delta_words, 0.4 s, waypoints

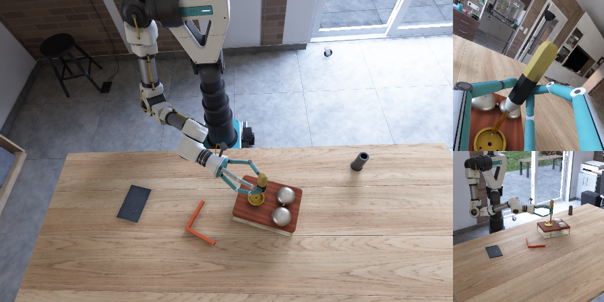R 41 837 330, 85 10 -51, -51 -3 -86, 17, tips 0 -27 199, 4 7 195, -6 7 196. Base. Camera 1808, -8 86 50, 100 9 0

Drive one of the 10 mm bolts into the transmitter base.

R down 4 tipaway 0 open 2t500540484i495475493m507476492 B500500500
